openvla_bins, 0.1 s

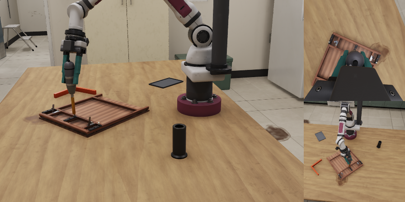R -285 -72 1250, -11 99 0, -93 -10 36, 35. Camera 1254, -2 -95 -33

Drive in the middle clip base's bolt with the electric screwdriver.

129 128 128 128 128 128 2
